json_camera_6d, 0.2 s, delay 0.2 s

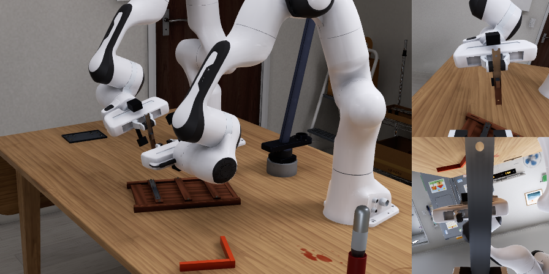R -172 -37 1941, 56 39 -73, 82 -40 42, 14. L -111 23 1808, -56 -21 80, 82 -30 49, 22. Camera 774, 2 -95 -31
{"right": {"position": [-0.172, -0.037, 1.941], "rotation": [0.133, 0.830, 0.542, 0.816, -0.402, 0.415], "gripper": 0.014}, "left": {"position": [-0.111, 0.023, 1.808], "rotation": [-0.138, -0.930, -0.339, 0.817, -0.301, 0.492], "gripper": 0.022}}

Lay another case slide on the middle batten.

{"right": {"position": [-0.155, -0.028, 1.862], "rotation": [0.142, 0.917, 0.372, 0.816, -0.321, 0.480], "gripper": 0.000}, "left": {"position": [-0.111, 0.022, 1.808], "rotation": [-0.139, -0.930, -0.339, 0.817, -0.301, 0.492], "gripper": 0.022}}
